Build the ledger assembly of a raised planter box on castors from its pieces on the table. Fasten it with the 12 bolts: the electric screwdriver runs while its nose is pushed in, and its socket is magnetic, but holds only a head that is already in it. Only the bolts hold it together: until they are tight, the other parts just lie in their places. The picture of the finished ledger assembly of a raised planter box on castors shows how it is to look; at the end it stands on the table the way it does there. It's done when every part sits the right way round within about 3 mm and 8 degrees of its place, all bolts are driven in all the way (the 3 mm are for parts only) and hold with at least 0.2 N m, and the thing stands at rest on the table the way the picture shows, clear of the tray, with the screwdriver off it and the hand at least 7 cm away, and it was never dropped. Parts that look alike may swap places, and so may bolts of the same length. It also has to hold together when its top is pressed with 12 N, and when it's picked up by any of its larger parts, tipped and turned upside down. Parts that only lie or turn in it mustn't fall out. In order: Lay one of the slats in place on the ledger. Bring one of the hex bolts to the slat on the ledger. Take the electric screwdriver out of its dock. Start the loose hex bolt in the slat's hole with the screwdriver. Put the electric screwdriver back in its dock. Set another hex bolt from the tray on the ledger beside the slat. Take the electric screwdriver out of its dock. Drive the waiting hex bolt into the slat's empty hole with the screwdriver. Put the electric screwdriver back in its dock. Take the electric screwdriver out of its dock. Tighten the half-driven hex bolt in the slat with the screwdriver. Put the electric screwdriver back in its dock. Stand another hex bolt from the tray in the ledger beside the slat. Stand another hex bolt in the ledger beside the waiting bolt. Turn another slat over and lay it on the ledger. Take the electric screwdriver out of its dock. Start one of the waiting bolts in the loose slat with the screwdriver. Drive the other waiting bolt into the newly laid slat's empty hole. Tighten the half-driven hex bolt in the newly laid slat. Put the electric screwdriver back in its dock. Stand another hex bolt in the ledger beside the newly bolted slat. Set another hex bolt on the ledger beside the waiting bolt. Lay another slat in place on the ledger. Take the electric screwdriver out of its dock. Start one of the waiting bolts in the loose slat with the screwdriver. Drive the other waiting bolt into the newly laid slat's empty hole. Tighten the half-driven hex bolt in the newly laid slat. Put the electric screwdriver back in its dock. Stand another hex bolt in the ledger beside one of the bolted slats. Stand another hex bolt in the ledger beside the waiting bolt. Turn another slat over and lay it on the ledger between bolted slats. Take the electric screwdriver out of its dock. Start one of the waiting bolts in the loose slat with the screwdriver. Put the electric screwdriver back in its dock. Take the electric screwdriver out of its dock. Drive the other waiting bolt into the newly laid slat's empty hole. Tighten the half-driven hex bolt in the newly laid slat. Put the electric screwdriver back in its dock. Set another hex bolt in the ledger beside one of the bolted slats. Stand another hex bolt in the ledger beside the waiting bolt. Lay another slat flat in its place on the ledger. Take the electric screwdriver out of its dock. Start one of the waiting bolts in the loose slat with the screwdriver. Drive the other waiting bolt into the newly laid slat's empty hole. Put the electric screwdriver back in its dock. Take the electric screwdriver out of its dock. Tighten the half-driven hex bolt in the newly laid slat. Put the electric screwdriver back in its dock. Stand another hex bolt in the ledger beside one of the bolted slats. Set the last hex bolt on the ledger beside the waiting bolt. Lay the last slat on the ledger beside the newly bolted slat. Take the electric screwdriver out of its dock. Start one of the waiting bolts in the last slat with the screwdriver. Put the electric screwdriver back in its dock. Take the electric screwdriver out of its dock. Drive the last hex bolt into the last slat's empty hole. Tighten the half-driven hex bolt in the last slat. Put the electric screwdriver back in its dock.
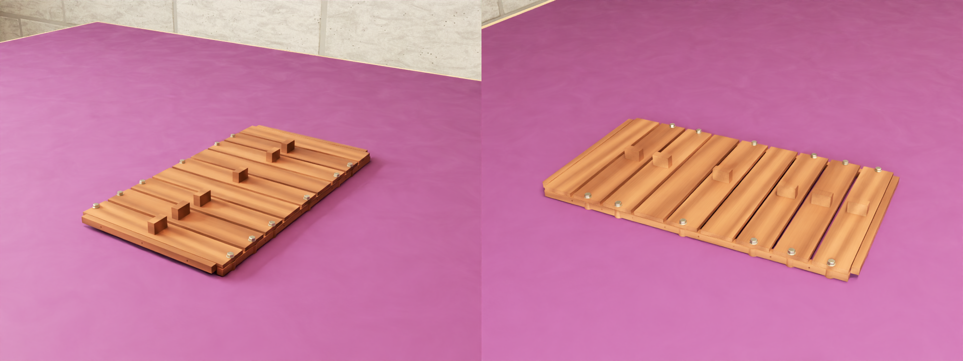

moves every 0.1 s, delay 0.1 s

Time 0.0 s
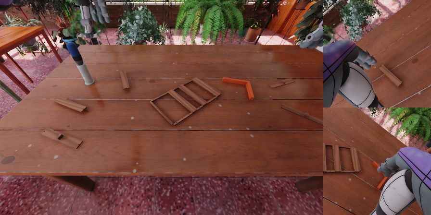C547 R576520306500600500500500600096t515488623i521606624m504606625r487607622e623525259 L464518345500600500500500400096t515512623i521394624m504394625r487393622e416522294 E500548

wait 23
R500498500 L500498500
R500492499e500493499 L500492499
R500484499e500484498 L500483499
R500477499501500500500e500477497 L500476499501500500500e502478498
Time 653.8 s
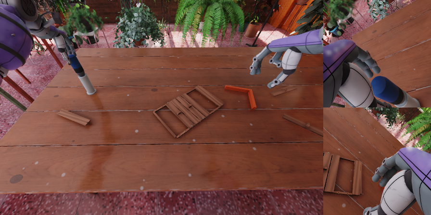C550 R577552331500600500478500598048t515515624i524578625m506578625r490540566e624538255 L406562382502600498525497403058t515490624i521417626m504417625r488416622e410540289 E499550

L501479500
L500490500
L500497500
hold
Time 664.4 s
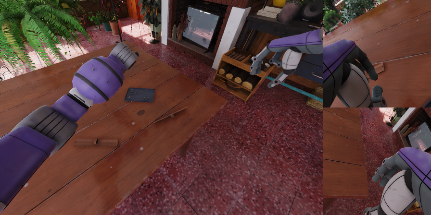C550 R577552331500600500478500598048t515515624i524578625m506578625r490540566e624538255 L444595367491600503594509466004t518467606i518439608m506457575r490460566e435562292 E499550

B507481485
B506483487
B505485489
B505488490
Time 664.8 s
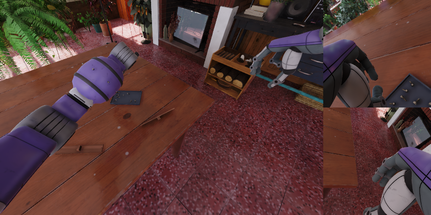C550 R577552331500600500478500598048t515515624i524578625m506578625r490540566e624538255 L444595367491600503594509466004t518467606i518439608m506457575r490460566e435562292 E499550

B504490492
B503492494
B502494496
hold
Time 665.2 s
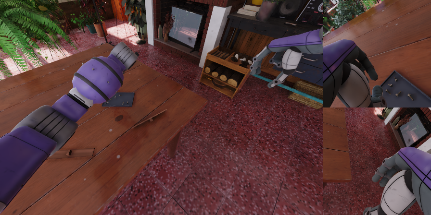C550 R577552331500600500478500598048t515515624i524578625m506578625r490540566e624538255 L444595367491600503594509466004t518467606i518439608m506457575r490460566e435562292 E499550

hold
hold
hold
hold
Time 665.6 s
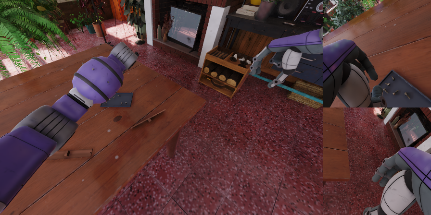C550 R577552331500600500478500598048t515515624i524578625m506578625r490540566e624538255 L444595367491600503594509466004t518467606i518439608m506457575r490460566e436562292 E499550

hold
hold
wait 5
L500496500
L499492500
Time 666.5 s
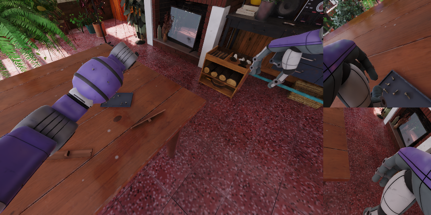C550 R577552331500600500478500598048t515515624i524578625m506578625r490540566e624538255 L444595367491600503594509466004t518467606i518439608m506457575r490460566e435562292 E499550

L496502500
L493519499
L491530498
L491532498
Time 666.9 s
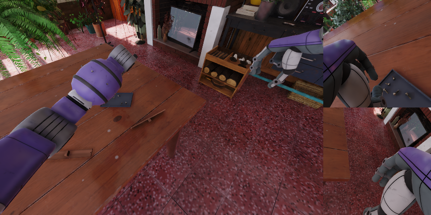C550 R577552331500600500478500598048t515515624i524578625m506578625r490540566e624538255 L442599367491600503594509466004t518467606i518439608m506457575r490460566e435563292 E499550

L493527499
L495519500
L497510500
L499504500
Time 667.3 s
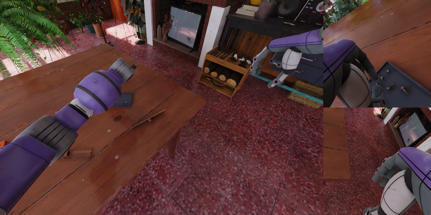C550 R577552331500600500478500598048t515515624i524578625m506578625r490540566e624538255 L440609366491600503594509466004t518467606i518439608m506457575r490460566e434567289 E499550

hold
L500500499500499499500
hold
L500500500500500500500
